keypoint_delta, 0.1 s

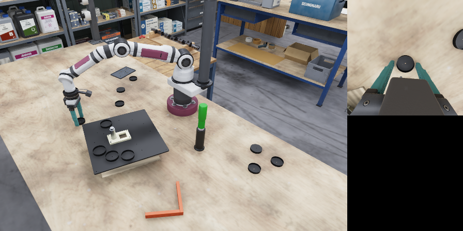R -476 791 991, 1 100 0, 2 0 100, 61. Camera 810, 0 61 79, 100 -1 0

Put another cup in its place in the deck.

R500506502500499503499501493
